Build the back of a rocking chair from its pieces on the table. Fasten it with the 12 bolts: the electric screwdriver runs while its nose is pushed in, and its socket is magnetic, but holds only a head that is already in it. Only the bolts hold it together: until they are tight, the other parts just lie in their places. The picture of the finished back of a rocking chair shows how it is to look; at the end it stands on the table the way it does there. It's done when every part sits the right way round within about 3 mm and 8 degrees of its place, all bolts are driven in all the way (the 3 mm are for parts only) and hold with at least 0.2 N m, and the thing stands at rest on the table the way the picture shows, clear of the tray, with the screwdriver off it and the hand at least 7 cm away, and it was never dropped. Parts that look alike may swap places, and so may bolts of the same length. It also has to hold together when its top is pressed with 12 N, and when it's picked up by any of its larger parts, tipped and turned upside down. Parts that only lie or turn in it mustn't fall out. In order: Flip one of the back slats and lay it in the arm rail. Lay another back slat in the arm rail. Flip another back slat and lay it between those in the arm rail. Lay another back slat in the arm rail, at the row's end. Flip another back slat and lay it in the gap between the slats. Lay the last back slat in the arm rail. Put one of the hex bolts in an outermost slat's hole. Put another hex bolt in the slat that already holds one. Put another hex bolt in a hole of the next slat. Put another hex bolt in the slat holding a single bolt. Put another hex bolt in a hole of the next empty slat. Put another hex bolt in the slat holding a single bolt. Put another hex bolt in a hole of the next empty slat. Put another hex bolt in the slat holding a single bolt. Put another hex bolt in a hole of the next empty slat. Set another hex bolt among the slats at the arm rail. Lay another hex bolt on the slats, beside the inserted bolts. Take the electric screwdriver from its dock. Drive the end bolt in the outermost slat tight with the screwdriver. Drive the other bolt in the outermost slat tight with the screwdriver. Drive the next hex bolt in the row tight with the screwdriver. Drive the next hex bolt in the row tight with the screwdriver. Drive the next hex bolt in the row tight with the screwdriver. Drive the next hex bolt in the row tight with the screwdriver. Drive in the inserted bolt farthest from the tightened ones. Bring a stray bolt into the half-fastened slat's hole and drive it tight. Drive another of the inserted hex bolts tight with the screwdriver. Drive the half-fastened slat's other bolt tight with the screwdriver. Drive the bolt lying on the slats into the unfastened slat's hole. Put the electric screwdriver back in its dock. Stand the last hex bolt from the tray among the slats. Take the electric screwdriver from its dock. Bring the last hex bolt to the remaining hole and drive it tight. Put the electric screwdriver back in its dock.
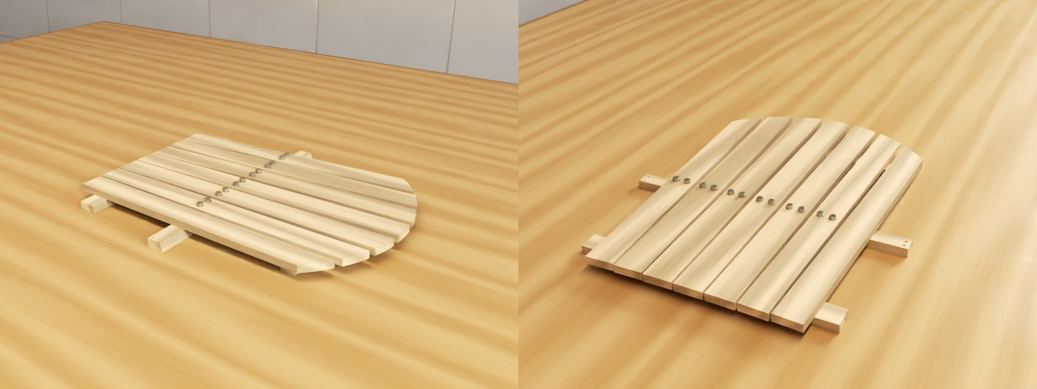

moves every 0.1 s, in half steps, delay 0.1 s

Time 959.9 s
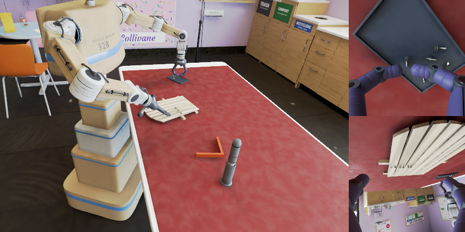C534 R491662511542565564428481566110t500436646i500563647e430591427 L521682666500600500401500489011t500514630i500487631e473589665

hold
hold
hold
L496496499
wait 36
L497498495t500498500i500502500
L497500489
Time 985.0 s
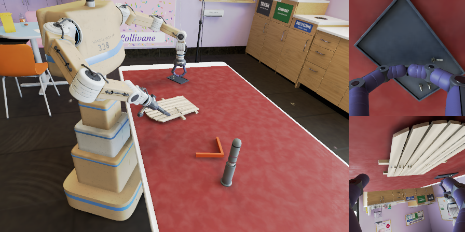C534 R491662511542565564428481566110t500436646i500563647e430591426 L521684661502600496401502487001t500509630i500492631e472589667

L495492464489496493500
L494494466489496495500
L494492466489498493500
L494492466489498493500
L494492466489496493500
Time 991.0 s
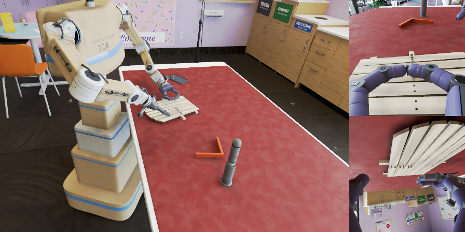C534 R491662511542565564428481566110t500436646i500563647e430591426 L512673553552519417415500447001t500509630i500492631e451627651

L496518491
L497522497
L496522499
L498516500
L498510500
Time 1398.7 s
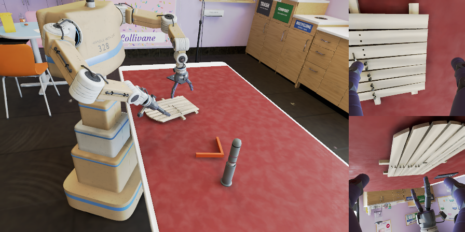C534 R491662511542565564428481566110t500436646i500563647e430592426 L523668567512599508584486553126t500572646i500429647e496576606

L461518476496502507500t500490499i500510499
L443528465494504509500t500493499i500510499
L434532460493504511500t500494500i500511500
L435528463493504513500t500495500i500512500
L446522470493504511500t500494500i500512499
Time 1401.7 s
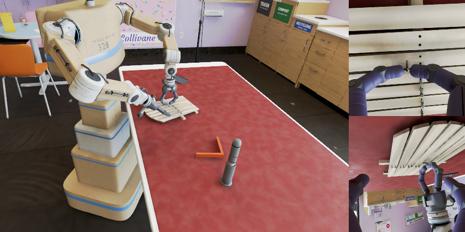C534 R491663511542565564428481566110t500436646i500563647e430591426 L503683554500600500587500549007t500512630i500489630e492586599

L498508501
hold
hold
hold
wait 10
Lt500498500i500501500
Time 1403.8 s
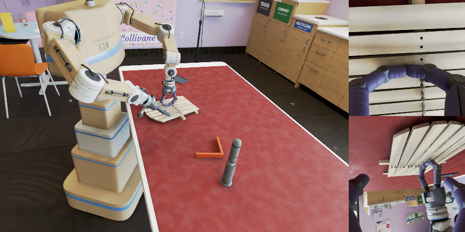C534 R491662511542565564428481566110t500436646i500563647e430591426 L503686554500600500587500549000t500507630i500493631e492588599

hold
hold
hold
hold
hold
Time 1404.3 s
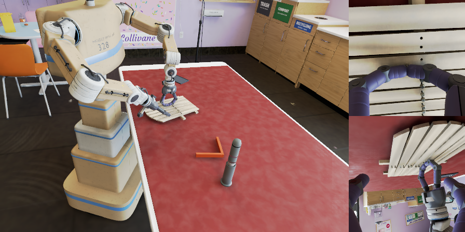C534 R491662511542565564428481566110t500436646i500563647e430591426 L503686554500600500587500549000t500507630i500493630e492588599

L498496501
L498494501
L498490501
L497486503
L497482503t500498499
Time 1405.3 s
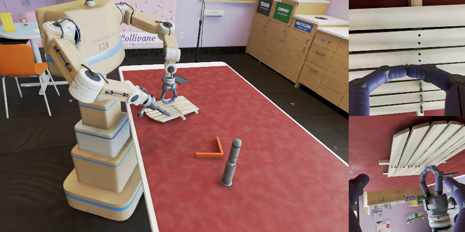C534 R491662511542565564428481566110t500436646i500563647e430591426 L503681554500600500587500549000t500507630i500493630e493585600

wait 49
Li500505497
hold
hold
hold
L498494501
L497486503
L499480512
L502478525
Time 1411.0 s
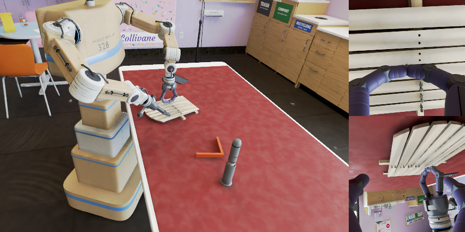C534 R491662511542565564428481566110t500436646i500563647e430591426 L502680554500600500587500549000t500507630i500493630e493584600

L504480542
L508486558
L511492571
L512498575
L513502580
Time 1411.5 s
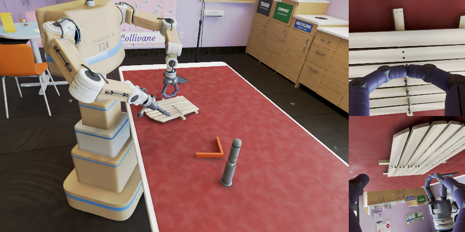C534 R491662511542565564428481566110t500436646i500563647e430591426 L504676566500600500587500549000t500507630i500493630e495582612

L513502580
L513502580
L511500577
L511500577
L511500577e488488555
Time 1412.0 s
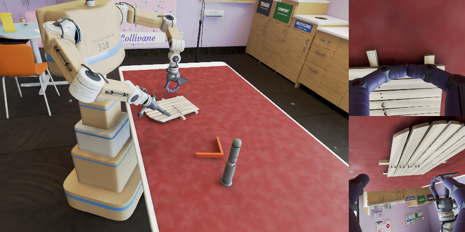C534 R491662511542565564428481566110t500436646i500563647e430591426 L508677586500600500587500549000t500507630i500493630e494581631

L512500575
L512498575
L511496577
L510498575
L510500575
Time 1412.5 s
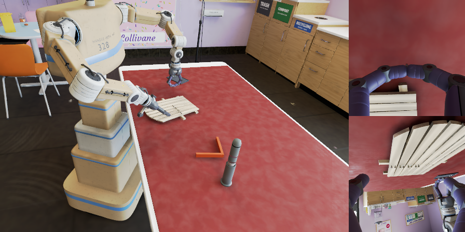C534 R491662511542565564428481566110t500436646i500563647e430591426 L512677607500600500587500549000t500507630i500494630e489578647

L510500575
L512500575
L512500575
L514500576
L514500576
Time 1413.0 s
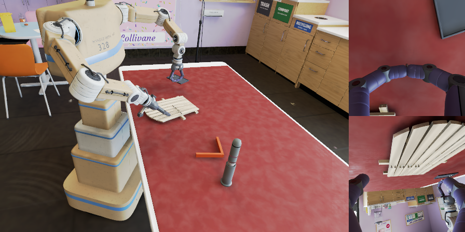C534 R491662511542565564428481566110t500436646i500563647e430591426 L515678627500600500587500549000t500507630i500494630e483577658

L512500575
L509502577
L510504575
L509506568
L509508556
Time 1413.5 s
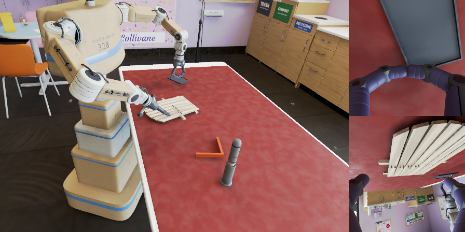C534 R491662511542565564428481566110t500436646i500563647e430591426 L519680647499600500587501549000t500507630i500494630e478577664

L507510539
L502514523
L499518510
L500522502
L498520500
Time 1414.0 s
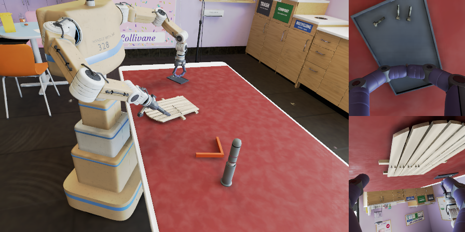C534 R491662511542565564428481566110t500436646i500563647e430591426 L521683657499600500587500549000t500507630i500494630e478580664

L499516498
L496510499
hold
L498498500
Le508496492
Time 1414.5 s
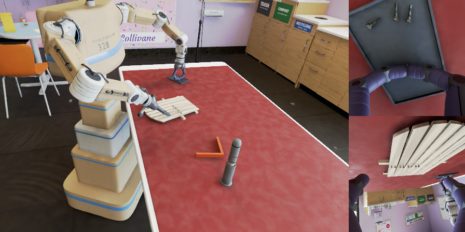C534 R491662511542565564428481566110t500436646i500563647e430591426 L521688657500600500587500549000t500507630i500494630e479582662

hold
hold
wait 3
Lt500499499i500504498
Li500501500
Lt500501500i500499500
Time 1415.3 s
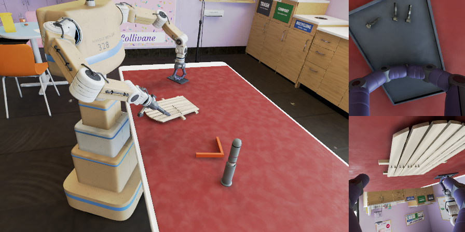C534 R491662511542565564428481566110t500436646i500563647e430591426 L521688657500600500587500549000t500507630i500494630e479582662

Lt500503500i500496500
Lt500506500i500494500
hold
hold
Li500498500
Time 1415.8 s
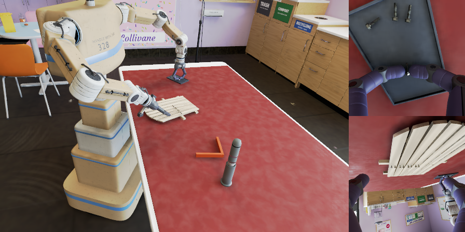C534 R491662511542565564428481566110t500436646i500563647e430591426 L521688658500600500587500549007t500512629i500489630e479582662

hold
hold
L497492497
L497466497
L499444498
L498456500
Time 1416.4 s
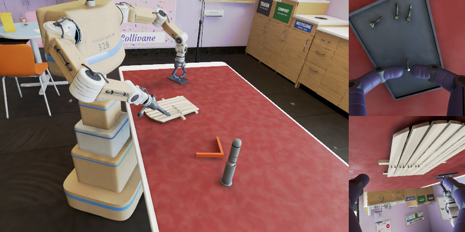C534 R491662511542565564428481566110t500436646i500563647e430591426 L521684657500600500587500549009t500513629i500487630e479580663

L496482499
hold
hold
hold
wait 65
L498496500500490500500
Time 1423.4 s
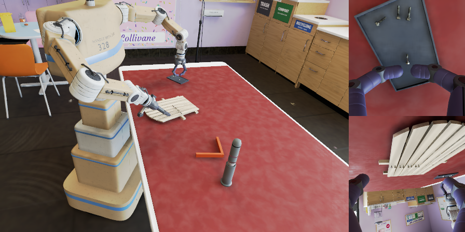C534 R491662511542565564428481566110t500436646i500563647e430591426 L521681657500600500587500549009t500513629i500487630e478577665

L498496500500480500500
L499496498500462500500
L499496498500446500500
L499496498500430500500
L496496499500418500500
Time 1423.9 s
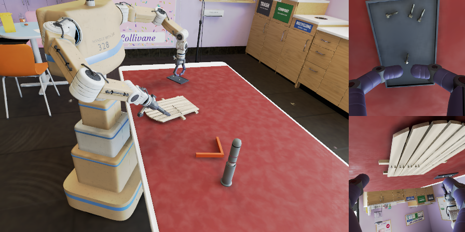C534 R491662511542565564428481566110t500436646i500563647e430591426 L521681657500600500567500575009t500513629i500487630e477578665

L498496500500412500500i500501500
L498496500500414500500
L499498498500414500500
L499498498500414500500
L497498497500412500500t500498500i500503499
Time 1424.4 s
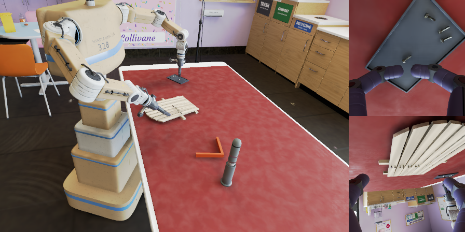C534 R491662511542565564428481566110t500436646i500563647e430591426 L522681658500600500494500600009t500513629i500488630e476581665

L496496499500412500500t500497499i500505498e503504495
L496496499500414500500t500497499
L499494498500416500500t500500501i500498501
L499496498500414500500i500497502
L499496498500414500500
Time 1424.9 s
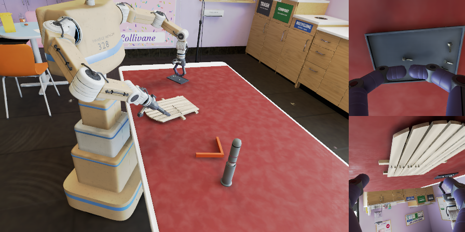C534 R491663511542565564428481566110t500436646i500563647e430591427 L521681658500600500424500565004t500511629i500491629e476583665

L499496498500414500500
L497496497500414500500
L497496497500414500500
L497496497500414500500
L499496498500422500500e504504499
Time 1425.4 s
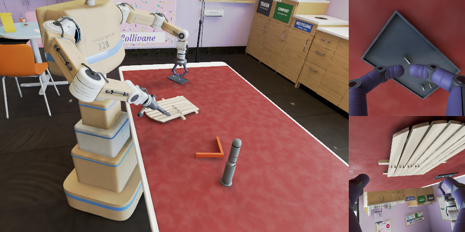C534 R491662511542565564428481566110t500436646i500563647e430591427 L521681657500600500400500499006t500512630i500489631e475585665

L497496497500434500500
L499494498500448500500
L498494500500466500500
L496498499500484500500
hold
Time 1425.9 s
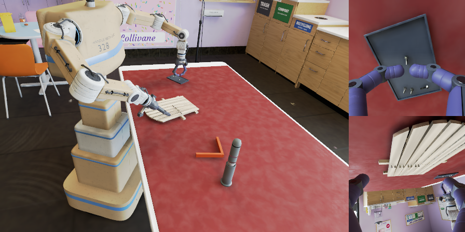C534 R491662511542565564428481566110t500436646i500563647e430591426 L521681657500600500416500446006t500512630i500489631e475586665

hold
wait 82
L498500500
L499512498
L499524496
L499524496
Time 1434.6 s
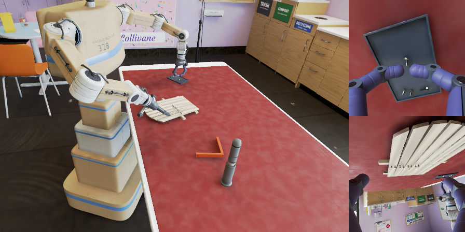C534 R491662511542565564428481566110t500436646i500563647e430591426 L521682657500600500416500446006t500512630i500489631e475587665

L496518499
L496514499
L498510500
hold
hold
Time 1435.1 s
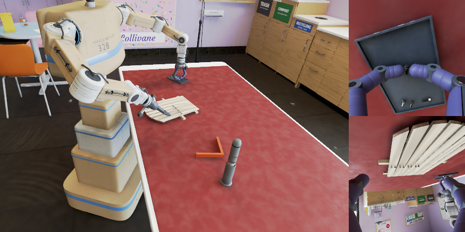C534 R491662511542565564428481566110t500436646i500563647e430591426 L521688657500600500416500446006t500512630i500489631e476590662

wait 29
L497498497
hold
hold
hold
hold
hold
hold
hold
hold
hold
hold
hold
hold
hold
hold
hold
Lt500496500i500504500
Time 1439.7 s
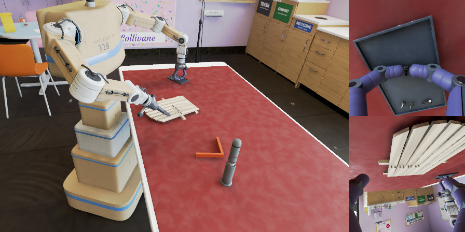C534 R491662511542565564428481566110t500436646i500563647e430591426 L521688657500600500416500446006t500512630i500489631e476590662

Lt500495500i500505500
Lt500495500i500505500
Lt500500499i500502499
Lt500499498i500503497
hold
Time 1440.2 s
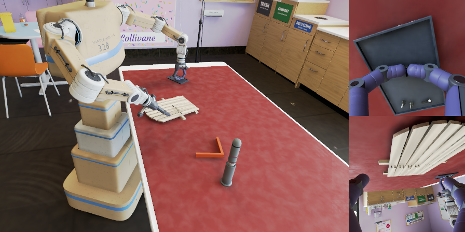C534 R491662511542565564428481566110t500436646i500563647e430591426 L521688657500600500416500446001t500509630i500491631e476590663

Lt500497499i500504498
hold
hold
Lt500498499
L498498500
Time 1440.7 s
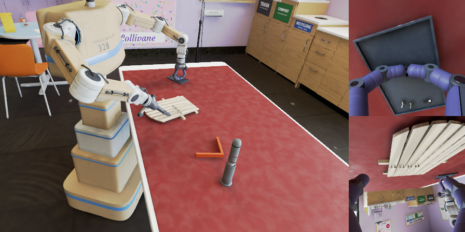C534 R491662511542565564428481566110t500436646i500563647e430591426 L521688657500600500416500446001t500509630i500491631e476590663

hold
L496490499t500496498i500507497
L496472499i500508496
L496464499t500495497
L498474500
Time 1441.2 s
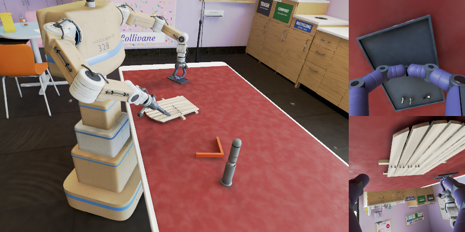C534 R491662511542565564428481566110t500436646i500563647e430591426 L521685657500600500416500446001t500509630i500492631e476589663

hold
hold
hold
L497496497
hold
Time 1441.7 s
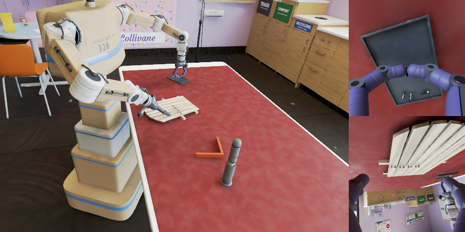C534 R491662511542565564428481566110t500436646i500563647e430591426 L521684657500600500416500446000t500509630i500492631e475588664

hold
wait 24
L497496495t500496497
L498496491499498498500
L496494484495500497500
L493494478493500494500
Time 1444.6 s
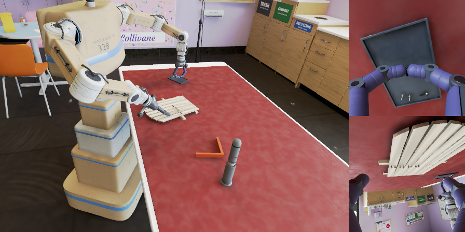C534 R491662511542565564428481566110t500436646i500563647e430591426 L521684656500600499416500445000t500509630i500492631e475588665

L493494471491500494500
L494492467489500493500
L492492465487500493500
L490492465485500492500
L490492466485500492500
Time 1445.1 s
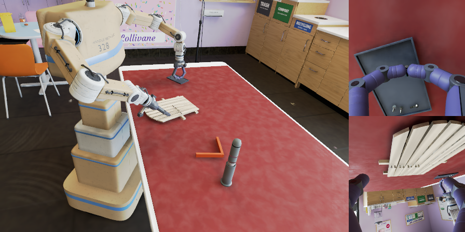C534 R491662511542565564428481566110t500436646i500563647e430591426 L520683648507599490416500445000t500509630i500492631e471588669

L492492467487500493500
L492492465488500491500
L492492465488500491500
L492490465485500492500
L492492465485500492500
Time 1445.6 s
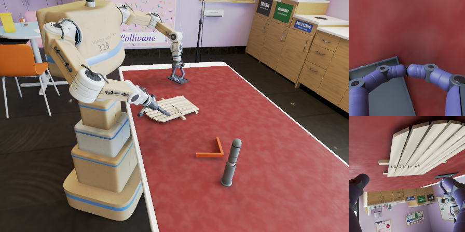C534 R491662511542565564428481566110t500436646i500563647e430591426 L519681638514597479416500445000t500509630i500492631e466587673

L490492465487500493500
L490492465487500493500
L492492465488500491500
L492494465488500491500
L493496463487502493500e495498503
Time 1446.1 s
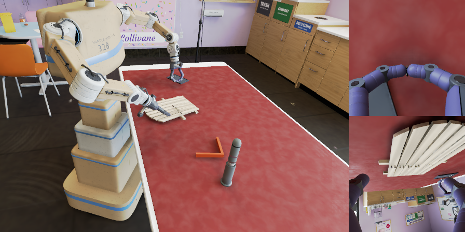C534 R491662511542565564428481566110t500436646i500563647e430591426 L517680629521592468416500445000t500509630i500492631e463587675

L493496463485502492500
L492494465486500490500
L490494466488500491500
L490494466487500493500
L492494465487500493500
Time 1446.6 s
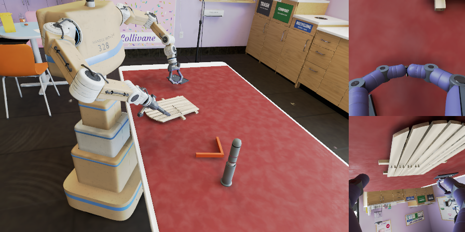C534 R491662511542565564428481566110t500436646i500563647e430591426 L516680619527586458416500446000t500509630i500492631e461587677

L493492463488500491500
L493494463488500491500
L493494463485500492500
L490494465485500492500
L492492467488500491500
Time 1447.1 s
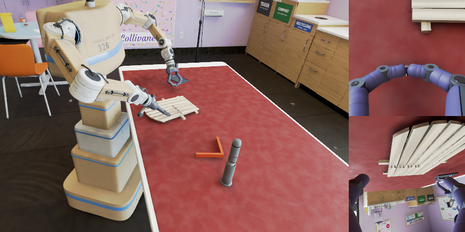C534 R491662511542565564428481566110t500436646i500563647e430591426 L515679610533579448416499446000t500509630i500492631e459589677

L492492465488500491500i500508495
L492492465487500493500
L492494465487500493500
L493494463488500491500
L493494463488500491500
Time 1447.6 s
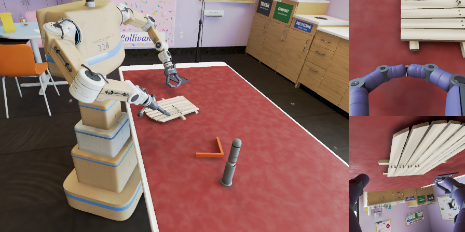C534 R491662511542565564428481566110t500436646i500563647e430591426 L513677600538570440416499446000t500509630i500492631e458593676

L493494463488500491500
L492494465487500493500
L492494465487500493500
L492494465488500491500
L492494465488500491500
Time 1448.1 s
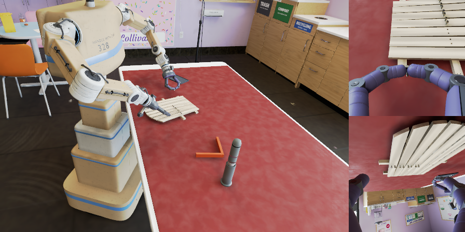C534 R491662511542565564428481566110t500436646i500563647e430591426 L512677592542561433416499446000t500509630i500492631e457598674

L493494463488500491500
L492494465487500493500
L492494465487500493500
L492496465488500491500e503524480
L493496463488500491500
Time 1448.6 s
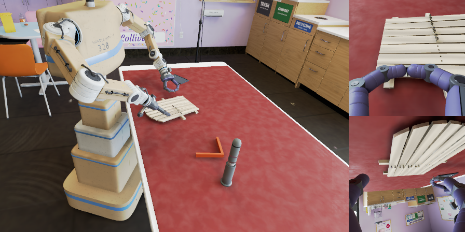C534 R491662511542565564428481566110t500436646i500563647e430591426 L511675582546550427416499446000t500509630i500492631e457604671

L493496463486500490500
L492498465487500493500
L492494465487500493500
L494494466488498491500
L495494464488498491500
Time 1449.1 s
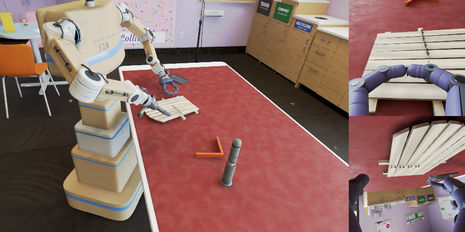C534 R491662511542565564428481566110t500436646i500563647e430591426 L510675572549536421415499447000t500509630i500492631e456611666

L492496465487500493500
L492494465487500493500
L492494465488500491500
L492494465488500491500
L492496467489500493500
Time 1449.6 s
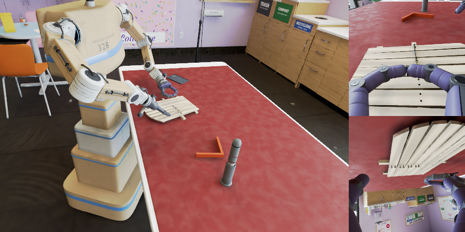C534 R491662511542565564428481566110t500436646i500563647e430591426 L509674562552523418415499447000t500509630i500492631e454620659

L495502472491500494500
L495508478493500496500
L495514486
L497520495499500498500
L498522500
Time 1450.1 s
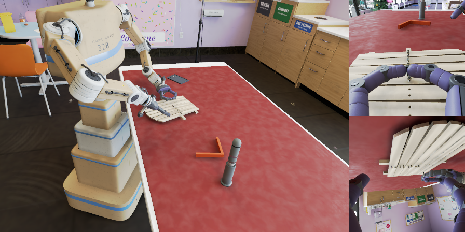C534 R491662511542565564428481566110t500436646i500563647e430591426 L508676556552516416415499447000t500509630i500492631e452626652

L498520500
L498516501
L498510500
hold
hold
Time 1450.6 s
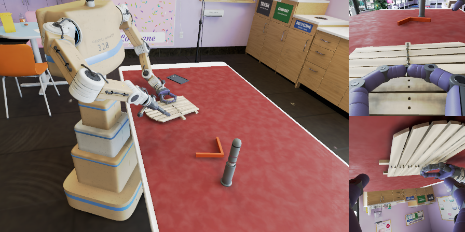C534 R491662511542565564428481566110t500436646i500563647e430591426 L508681556553515416415499447000t500509630i500492631e451628648

L498498501
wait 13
Lt500496498
hold
hold
Li500507495
hold
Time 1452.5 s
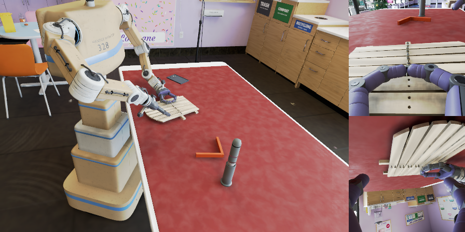C534 R491662511542565564428481566110t500436646i500563647e430591426 L508681556553515416415500447000t500509630i500492631e451628648

hold
hold
hold
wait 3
Li500507496
hold
